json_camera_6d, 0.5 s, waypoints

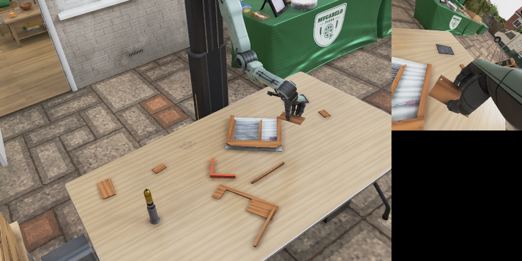R 518 -85 1860, 10 79 61, 61 -53 59, 46, tips 19 22 148, 27 85 150, 5 89 150, -16 82 145. Base. Camera 1331, -10 -77 -63
{"arm": {"position": [0.518, -0.085, 1.860], "rotation": [-0.784, -0.315, 0.535, 0.613, -0.530, 0.587], "gripper": 0.046, "thumb": [0.019, 0.022, 0.148], "index": [0.027, 0.085, 0.150], "middle": [0.005, 0.089, 0.150], "ring": [-0.016, 0.082, 0.145]}, "base": [0.000, 0.000, 0.000]}

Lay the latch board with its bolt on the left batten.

{"arm": {"position": [0.438, -0.023, 1.912], "rotation": [-0.948, -0.114, 0.297, 0.304, -0.600, 0.740], "gripper": 0.032, "thumb": [0.021, 0.038, 0.146], "index": [0.027, 0.075, 0.147], "middle": [0.005, 0.083, 0.148], "ring": [-0.016, 0.082, 0.145]}, "base": [0.000, 0.000, -0.001]}
